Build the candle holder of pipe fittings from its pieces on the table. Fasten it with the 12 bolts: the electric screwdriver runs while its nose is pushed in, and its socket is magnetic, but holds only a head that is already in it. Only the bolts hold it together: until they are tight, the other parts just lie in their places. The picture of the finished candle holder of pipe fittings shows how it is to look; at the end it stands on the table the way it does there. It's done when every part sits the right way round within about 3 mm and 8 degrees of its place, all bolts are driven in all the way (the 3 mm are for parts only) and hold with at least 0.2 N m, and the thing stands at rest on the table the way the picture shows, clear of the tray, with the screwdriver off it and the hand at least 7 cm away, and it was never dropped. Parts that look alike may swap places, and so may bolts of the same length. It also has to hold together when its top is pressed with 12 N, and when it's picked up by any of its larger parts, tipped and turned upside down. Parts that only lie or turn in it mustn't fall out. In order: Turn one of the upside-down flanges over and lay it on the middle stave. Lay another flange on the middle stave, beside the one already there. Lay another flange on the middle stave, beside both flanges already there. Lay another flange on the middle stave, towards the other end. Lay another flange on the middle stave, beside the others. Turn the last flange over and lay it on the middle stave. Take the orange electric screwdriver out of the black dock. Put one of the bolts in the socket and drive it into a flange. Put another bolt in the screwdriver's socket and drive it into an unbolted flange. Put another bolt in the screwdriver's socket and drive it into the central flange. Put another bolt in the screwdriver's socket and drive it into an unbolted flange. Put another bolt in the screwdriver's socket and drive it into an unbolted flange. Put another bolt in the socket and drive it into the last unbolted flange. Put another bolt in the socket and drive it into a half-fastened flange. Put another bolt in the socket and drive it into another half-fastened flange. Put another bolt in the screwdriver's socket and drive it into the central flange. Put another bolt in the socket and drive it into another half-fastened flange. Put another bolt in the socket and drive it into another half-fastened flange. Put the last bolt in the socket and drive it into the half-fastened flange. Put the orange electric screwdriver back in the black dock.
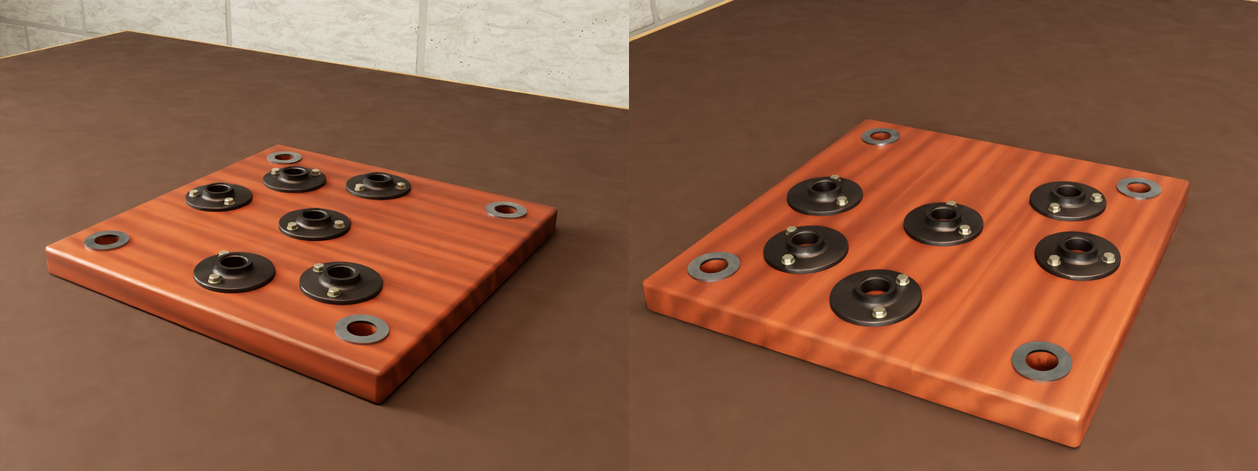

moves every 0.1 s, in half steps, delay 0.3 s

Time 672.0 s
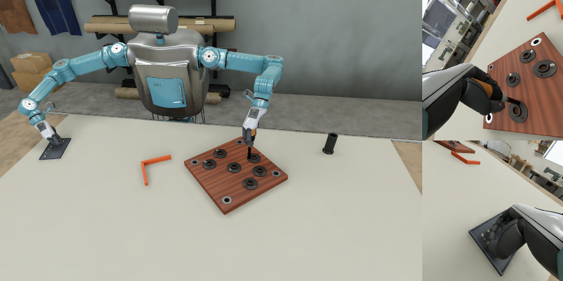C539 R312700491528595514547499412000t518540605i519554607m506545562e305640570 L535668448508599494551501586021t516478625i525440626m506444625e569630537

Rm500500501
hold
Rt500503499i500497498 Lm500504498
hold
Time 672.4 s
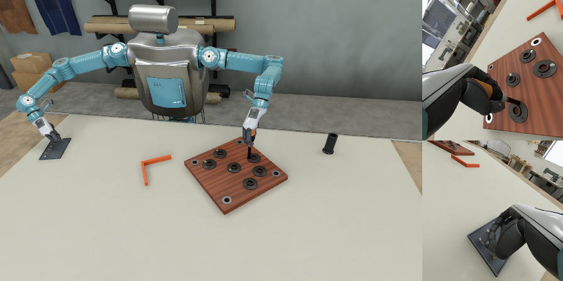C539 R312696491528595513547499412000t518540605i520554607m506545563e305638570 L535668448508599494551501586021t516478625i525440626m506444625e569630537

hold
hold
hold
hold
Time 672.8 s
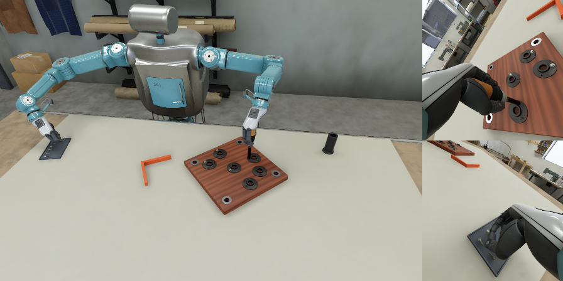C539 R312696491528595513547499412000t518540606i519554608m506545564e305638570 L535668448508599494551501586021t516478625i525440626m506444625e569630537

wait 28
Rt501503499
hold
hold
hold
hold
R501498498 L500502500
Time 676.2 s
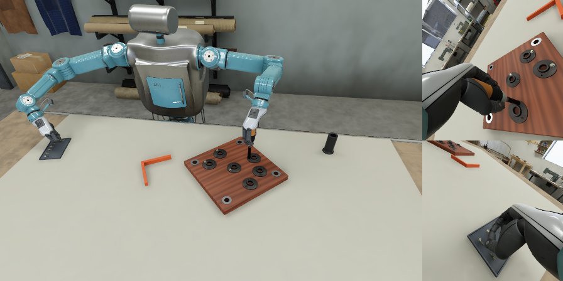C539 R312696491528595513547499412000t518540606i519554608m506545564e305638570 L535668448508599494551501586021t516478625i525440626m506444625e569630537

R503494499
R509484497504500495500 L500498500
R519470491505502489500 L499492502
R536458484510502482500 L500484500
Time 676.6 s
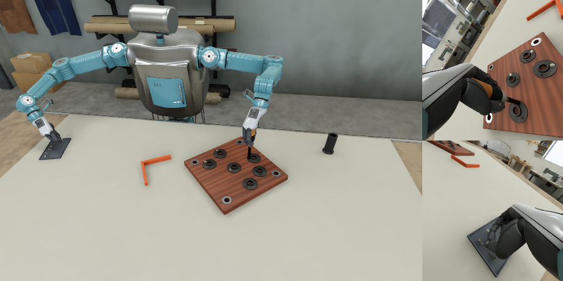C539 R312696491528595513547499412000t518540606i519554608m506545564e305638570 L535668448508599494551501586021t516478625i525440626m506444625e569630537

R553446479512500474500 L500470500
R565446472515500471500 L497460501
R577452469516502467500e512502455 L497458501
R583460467517502466500 L488454498t501485497e491522476
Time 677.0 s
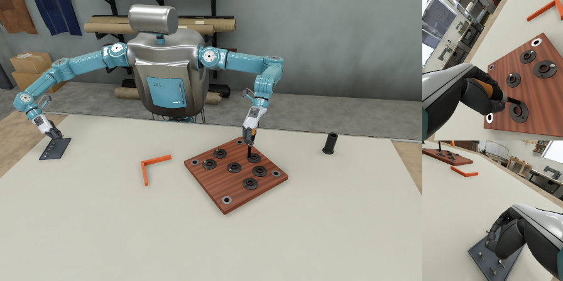C539 R318688489538591518546499411000t518540606i519554608m506545564e305638568 L535666448508600494551501586021t517478625i525440626m506444625e569630537

R588466467517502466500 L473452500500502500500
R591472463519502466500 L450454499
R592472466516502467500e524514455 L431454499500504500500
R592474468516502467500 L416456501500506500500
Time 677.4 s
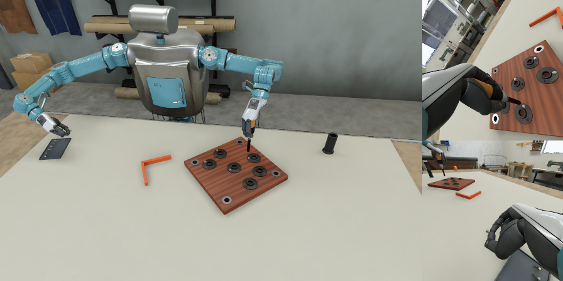C539 R336678482558577528545498411000t518540606i519554608m506545564e307639559 L533657448508600494551501586021t517478625i525440626m506444625e567632534

R590474467517502466500 L406458500500506500500
R590476465517502466500 L402462499499506502500
R592474466516502467500 L401460501499506502500
R594472467516502467500e537540461 L401460503499506502500
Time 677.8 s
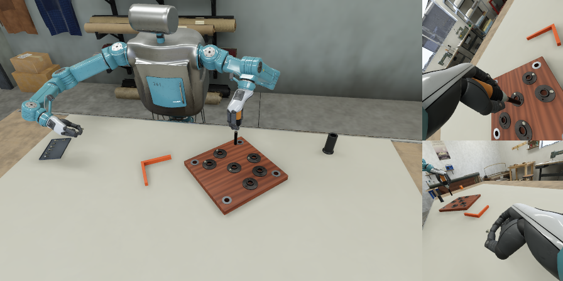C539 R356670475575556535543499410000t518540606i519554608m506545564e312643550 L518648448508600494554501584021t516478625i525440626m506444625e562637523

R594472467517502466500 L401460503499506502500
R592474466517502466500e552552466 L402462499500506500500
R594470468517502466500 L404458499500506500500
R594474468516502467500e562546469 L403458501499506502500e438466451
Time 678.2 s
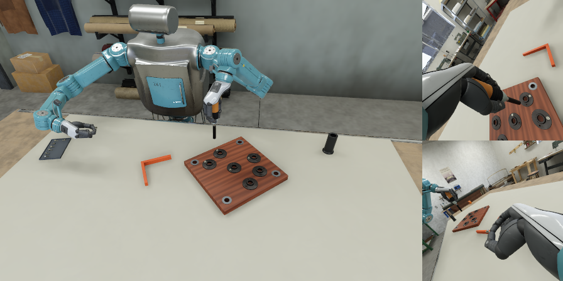C539 R377664467586530540542499409000t518540606i519554607m506545564e320649541 L497640449506600493557502582021t516478625i525440626m506444625e550639508

R590472467516502467500 L402460499499506502500e442458459
R580474471515502471500e565538474 L404460497499506502500
R566478477512502476500 L404458499497506501500
R547486483507502483500 L403460501497506501500e435450473
